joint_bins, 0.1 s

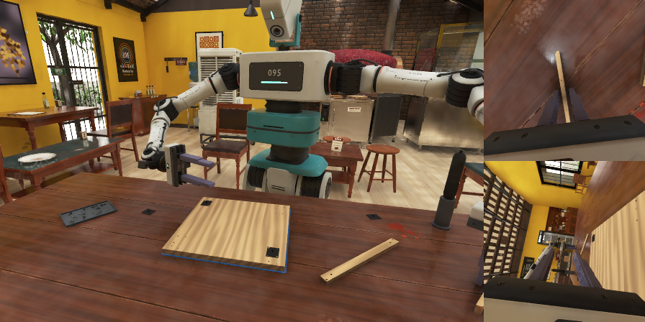R joints 50 48 -80 83 -5 51 -30, 476 -49 165, 10 100 0, 0 0 -100, 50. L joints 79 79 -108 67 -80 63 -37, 382 626 16, 0 0 -100, -40 -92 0, 26. Torso joints 366. Base. Camera 1046 389 440, -82 -47 -31, -50 87 1

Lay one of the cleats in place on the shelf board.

128 128 128 128 128 128 128 100 128 128 128 128 128 128 128 1 128 128 128 128
